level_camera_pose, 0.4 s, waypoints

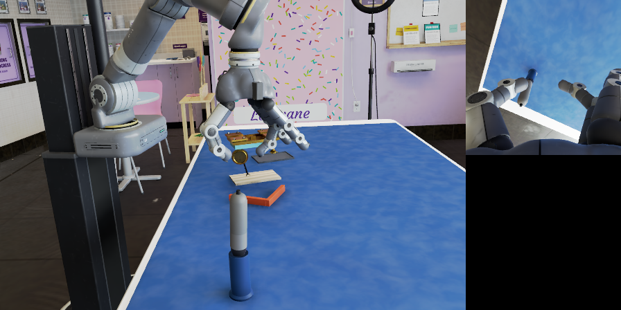R 8 247 843, -6 100 1, 91 5 42, 56, tips 0 -41 164, 30 122 159, 0 39 166, -30 125 157. Base. Camera 504, -2 28 96, 100 6 0
R502562461494600501591505542056t500500500i500500500m500500500r500500500 B500500500

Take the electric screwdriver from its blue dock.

R498559432500600500583500556056t500501499i500503497m500500499
